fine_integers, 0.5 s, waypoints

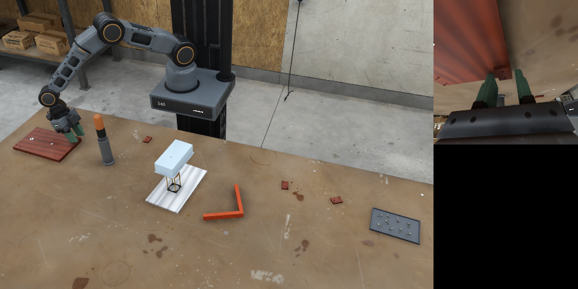R 463 -293 32, 1 38 -93, -100 4 0, 34. Base. Camera 1387 611 979, -72 -24 -65, -32 95 0
46345,-29345,3208,-19707,20450,3856,3401,0,0,0

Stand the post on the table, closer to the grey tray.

49950,-26406,10131,-21350,19235,2946,7401,13,0,0
